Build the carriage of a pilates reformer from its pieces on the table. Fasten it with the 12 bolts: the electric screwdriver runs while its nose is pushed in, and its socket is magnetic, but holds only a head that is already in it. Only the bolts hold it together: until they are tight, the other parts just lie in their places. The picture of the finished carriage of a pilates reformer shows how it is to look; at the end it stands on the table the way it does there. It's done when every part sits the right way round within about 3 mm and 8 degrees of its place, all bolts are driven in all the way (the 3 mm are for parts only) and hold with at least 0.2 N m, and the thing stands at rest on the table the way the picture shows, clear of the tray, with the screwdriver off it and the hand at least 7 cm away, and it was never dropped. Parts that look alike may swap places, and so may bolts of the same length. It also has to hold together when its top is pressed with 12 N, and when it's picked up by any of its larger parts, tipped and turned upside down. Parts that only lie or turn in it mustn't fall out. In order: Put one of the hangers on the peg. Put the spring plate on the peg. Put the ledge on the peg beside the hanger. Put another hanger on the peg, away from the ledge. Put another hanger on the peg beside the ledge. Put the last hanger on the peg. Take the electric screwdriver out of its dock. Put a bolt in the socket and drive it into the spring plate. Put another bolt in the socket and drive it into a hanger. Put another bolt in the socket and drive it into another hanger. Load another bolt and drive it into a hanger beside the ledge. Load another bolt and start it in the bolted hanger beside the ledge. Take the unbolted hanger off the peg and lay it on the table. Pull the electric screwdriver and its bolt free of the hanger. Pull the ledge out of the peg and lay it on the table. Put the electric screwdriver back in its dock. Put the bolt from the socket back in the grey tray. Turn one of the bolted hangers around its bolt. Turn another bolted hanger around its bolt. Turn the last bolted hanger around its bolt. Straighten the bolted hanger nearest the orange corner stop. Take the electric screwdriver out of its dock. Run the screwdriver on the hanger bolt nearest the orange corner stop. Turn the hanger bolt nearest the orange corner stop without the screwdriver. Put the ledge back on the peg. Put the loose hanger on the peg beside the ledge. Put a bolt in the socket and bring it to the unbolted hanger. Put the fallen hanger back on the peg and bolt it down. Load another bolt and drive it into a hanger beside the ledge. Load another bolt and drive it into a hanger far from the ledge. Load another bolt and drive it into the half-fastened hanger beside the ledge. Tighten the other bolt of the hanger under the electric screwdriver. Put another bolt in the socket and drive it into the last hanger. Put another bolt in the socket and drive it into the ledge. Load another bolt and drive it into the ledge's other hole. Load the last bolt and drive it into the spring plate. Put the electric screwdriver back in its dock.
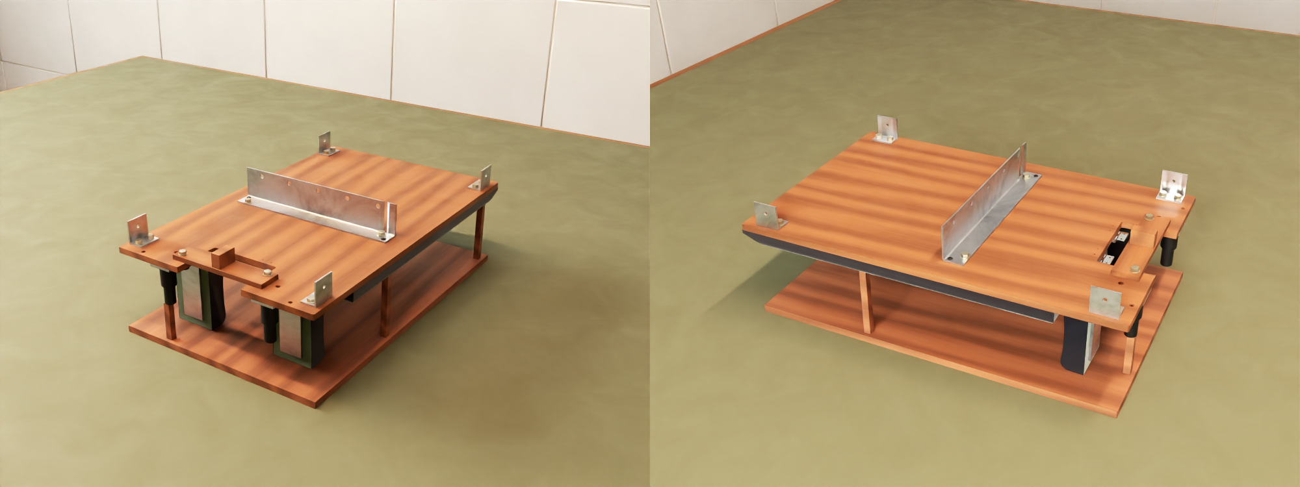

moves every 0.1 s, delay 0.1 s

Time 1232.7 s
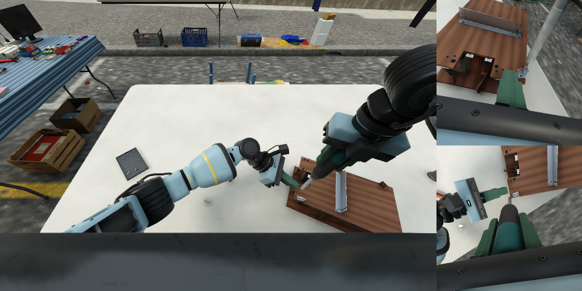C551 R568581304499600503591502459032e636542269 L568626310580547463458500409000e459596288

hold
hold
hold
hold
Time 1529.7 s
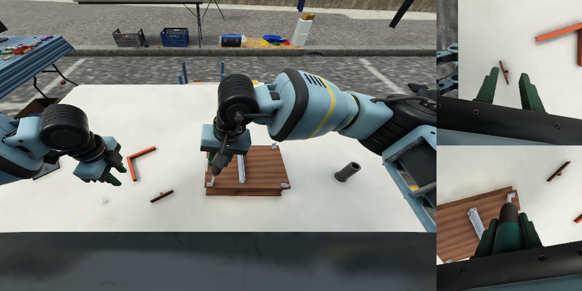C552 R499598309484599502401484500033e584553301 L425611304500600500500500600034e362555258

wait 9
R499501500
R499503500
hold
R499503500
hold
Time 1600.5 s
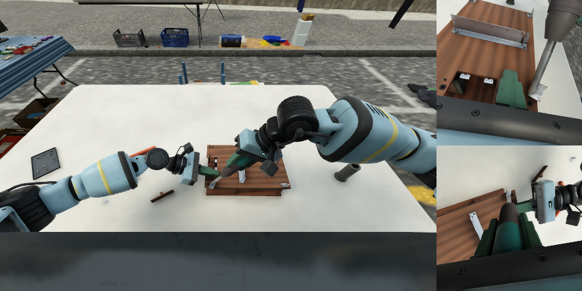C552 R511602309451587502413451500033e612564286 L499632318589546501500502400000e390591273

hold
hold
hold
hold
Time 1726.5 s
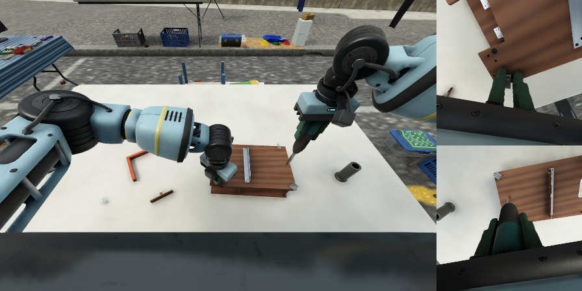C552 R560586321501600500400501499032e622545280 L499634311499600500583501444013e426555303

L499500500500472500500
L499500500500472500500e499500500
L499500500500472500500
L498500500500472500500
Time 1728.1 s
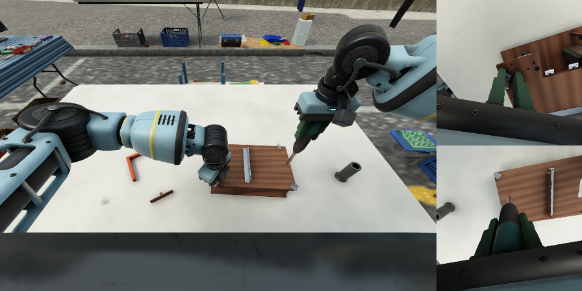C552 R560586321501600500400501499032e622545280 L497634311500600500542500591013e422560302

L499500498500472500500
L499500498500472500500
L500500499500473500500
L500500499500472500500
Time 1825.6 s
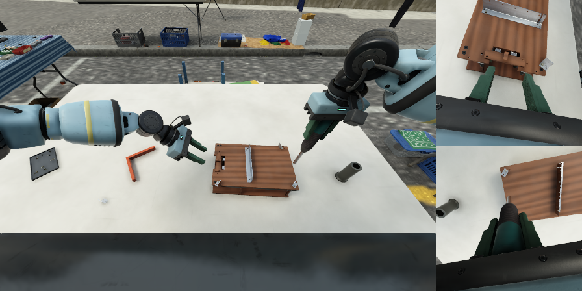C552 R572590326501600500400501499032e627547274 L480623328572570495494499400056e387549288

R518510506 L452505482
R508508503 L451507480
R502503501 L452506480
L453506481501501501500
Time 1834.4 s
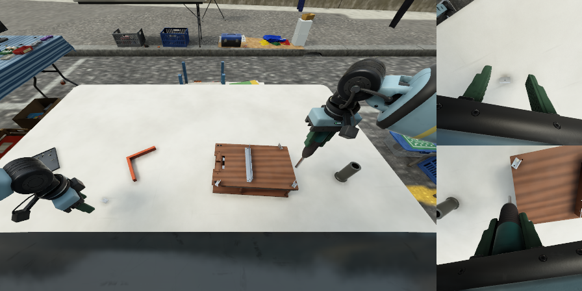C552 R576601328501600500400501500032e628550272 L384642294500600500424500564056e354548234

R489500500
R489499500
R490498500
R488498501
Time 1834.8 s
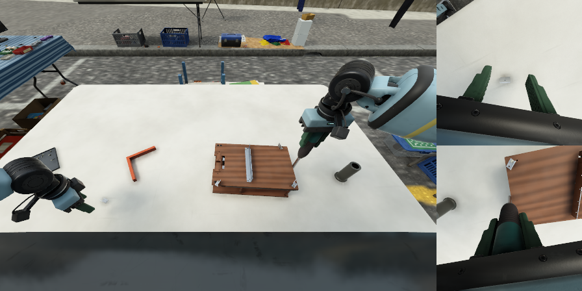C552 R571602328504600500400504500032e625552276 L383644293500600500423500564056e354550233

R486499501
R485499501
R486499501
R486499501
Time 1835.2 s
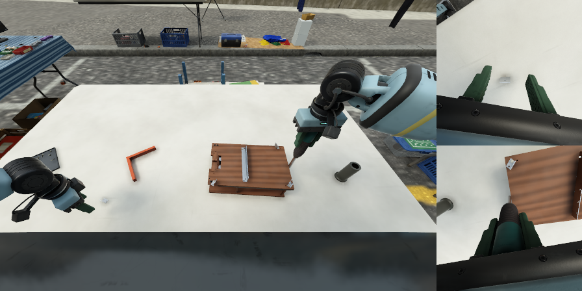C552 R567601328504600499400504500032e623551278 L384642294500600500424500564056e354548234

R486498501
R486498501
R486498501
R486498501
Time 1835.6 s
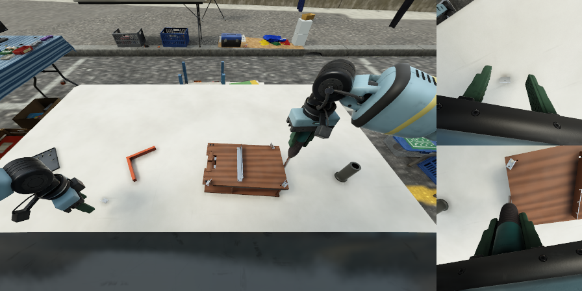C552 R562603329503600499400503499032e620553281 L383644293500600500423500564056e354550233

R487498501
R486498501
R487498501
R487498501
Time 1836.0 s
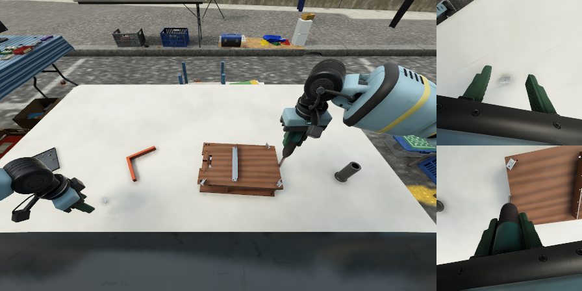C552 R557603329503600499400503499032e617554284 L383644293500600500423500564056e354550233

R488498501
R490498501
R493498501
R494498501
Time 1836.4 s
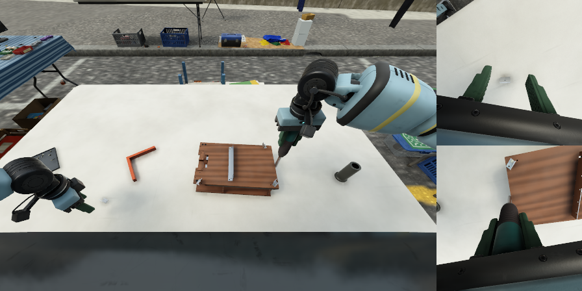C552 R555603329504600499400504500032e615554285 L383644293500600500423500564056e354550233

hold
hold
hold
hold
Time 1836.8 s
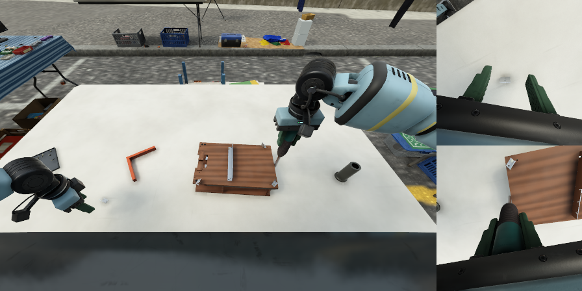C552 R554602329504600499400504500032e615554286 L383644293500600500423500564056e354550233

hold
hold
hold
hold
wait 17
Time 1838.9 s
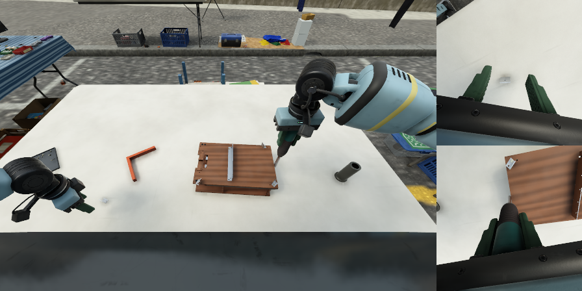C552 R554602329504600500400504499032e615554286 L383644293500600500423500564056e354550233

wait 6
R496498500
hold
R494498500
R491498500e500498501
R488498500
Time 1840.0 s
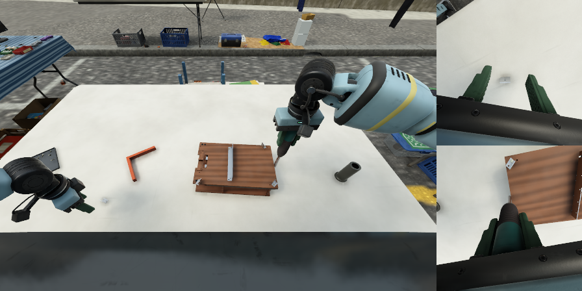C552 R553602329504600500400504500032e614553286 L383644293500600500423500564056e354550233

R487498500
R487498501
R488499501
R487499501
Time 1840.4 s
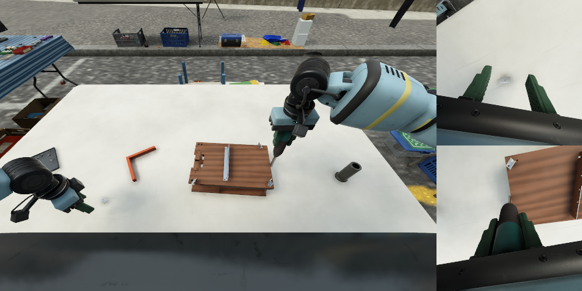C552 R549602329503600500400503499032e612553288 L383643293500600500423500564056e354550232

R487499501
R486498501
R487498501
R487498500
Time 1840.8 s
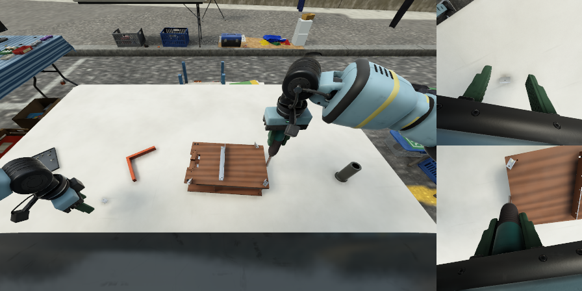C552 R544602330503600500400503499032e608553290 L383644293500600500423500564056e354550232

R487499500
R487499501
R487498501
R487498501
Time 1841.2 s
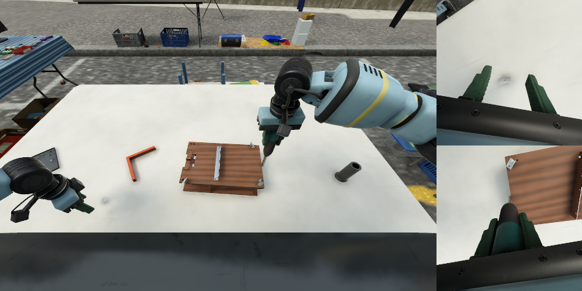C552 R540602330503600500400503499032e605553293 L383644293500600500423500564056e354550232

R488498501
R489498501
R491499501
R493499501
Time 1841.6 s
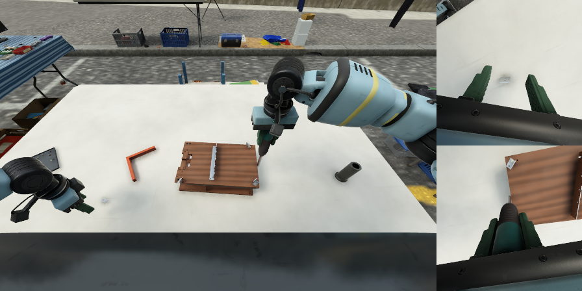C552 R537602330503600500400503499032e602553294 L383644293500600500423500564056e354550232

R494498501
hold
hold
hold
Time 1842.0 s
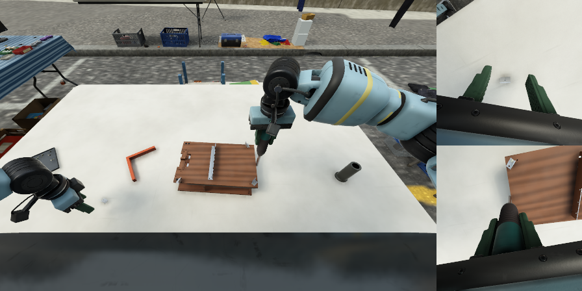C552 R536602330504600499400504500032e601553295 L383644293500600500423500564056e354550232

hold
hold
hold
hold
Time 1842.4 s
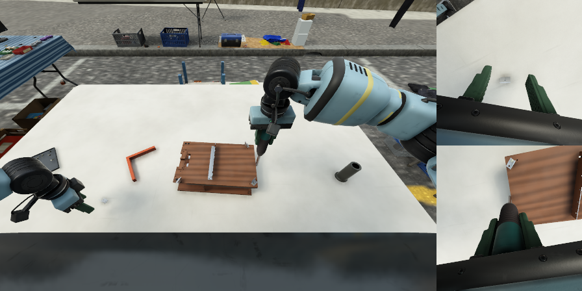C552 R536602330504600499400504500032e601553295 L383644293500600500423500564056e354550232

hold
hold
hold
hold
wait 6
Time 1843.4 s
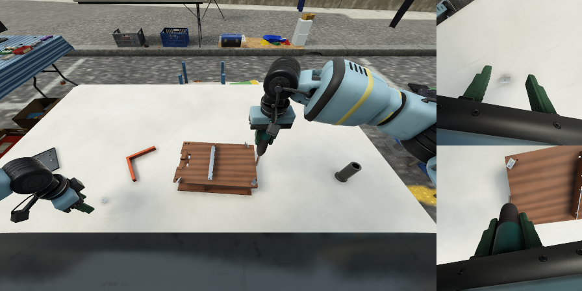C552 R536602330504600500400504500032e601553295 L383644293500600500423500564056e354550232

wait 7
R497499500
hold
R496499500
R495499500
R493499500
R491498500
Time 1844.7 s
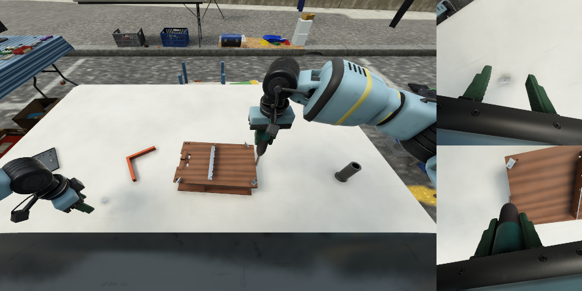C552 R535602330504600500400504499032e601553295 L383644293500600500423500564056e354550232

R489498501
R489498501
R488499501
R487499501
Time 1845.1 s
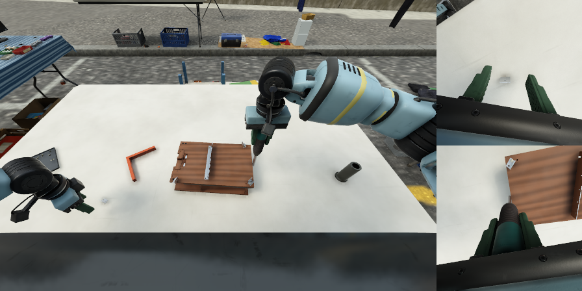C552 R532602330503600500400503499032e598554296 L383644293500600500423500564056e354550232

R487499501
R486498500
R487498500
R487498501
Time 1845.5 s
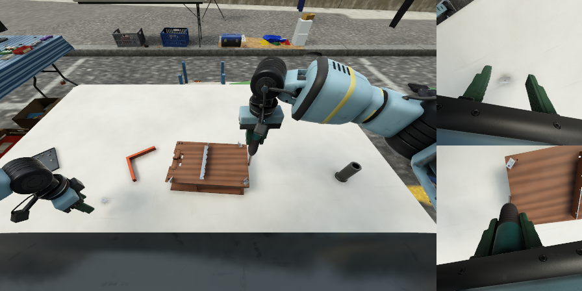C552 R527602330503600500400503499032e595554298 L383644293500600500423500564056e354550232

R487498501
R487498501
R487498501
R487498501
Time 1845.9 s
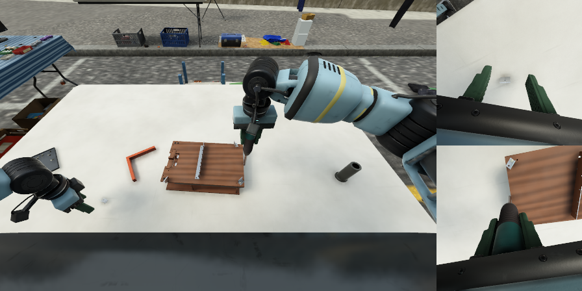C552 R523602331503600500400503499032e591554299 L383644293500600500423500564056e354550232

R487498501
R487498501
R488498501
R488498501
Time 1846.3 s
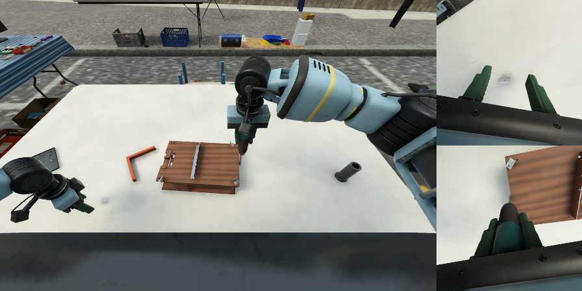C552 R519602331503600500400503499032e587554300 L383644293500600500423500564056e354550232

R489499501
R491499500
R493498500
R494498500
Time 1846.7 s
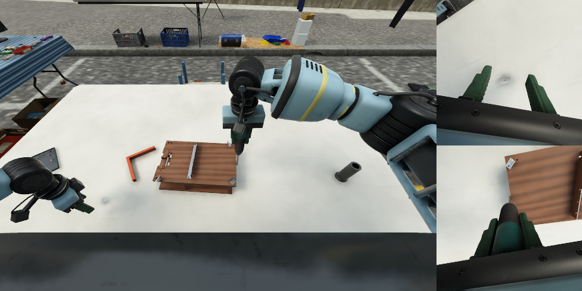C552 R516602331504600500400504500032e585554301 L383644293500600500423500564056e354550232

R495498500
hold
hold
hold
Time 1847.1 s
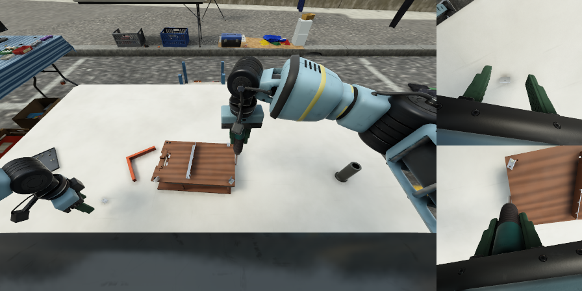C552 R516602331502600500400502499032e585554301 L383644293500600500423500564056e354550232

hold
hold
hold
hold
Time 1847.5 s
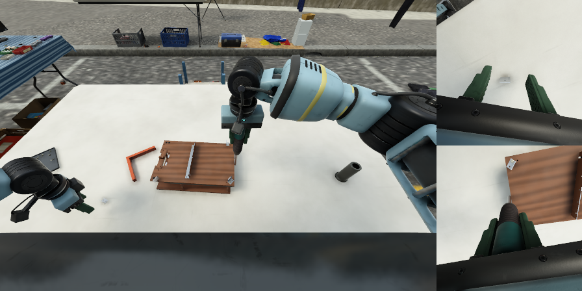C552 R515602331502600500400502499032e585554301 L383644293500600500423500564056e354550232

hold
hold
hold
hold
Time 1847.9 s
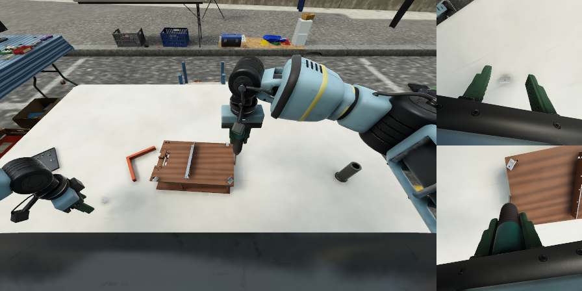C552 R515602331501600500400501499032e585554301 L383644293500600500423500564056e354550232

hold
R500499500500500501500
hold
hold
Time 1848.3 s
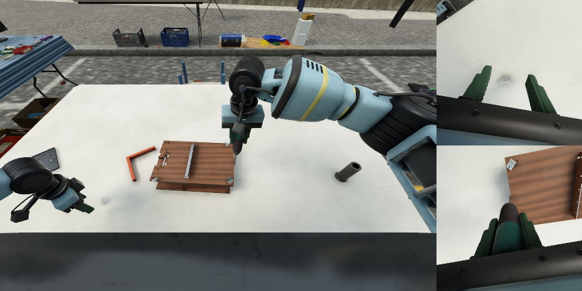C552 R515602331501600500400501499032e585554301 L383644293500600500423500564056e354550232

hold
hold
hold
hold
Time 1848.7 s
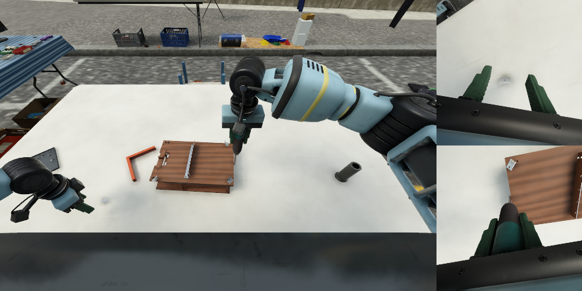C552 R515602331500600500400500499032e585554301 L383644293500600500423500564056e354550232

hold
hold
hold
hold
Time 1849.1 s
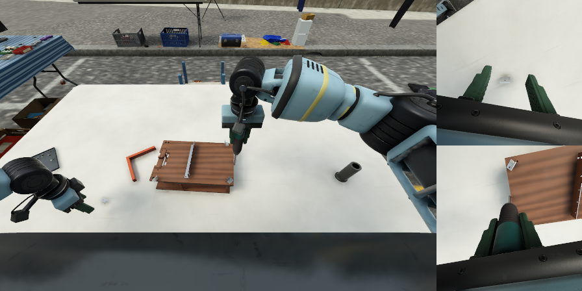C552 R515602331501600500400501499032e585554301 L383644293500600500423500564056e354550232

hold
hold
hold
hold
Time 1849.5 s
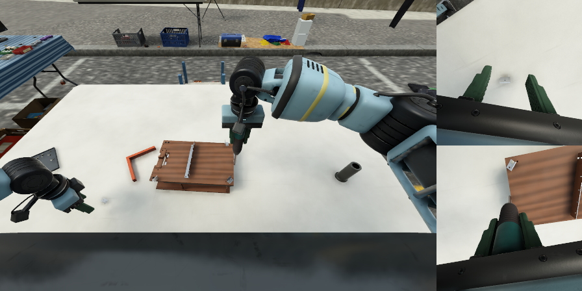C552 R515602331501600500400501499032e585554301 L383644293500600500423500564056e354550232

hold
hold
hold
hold
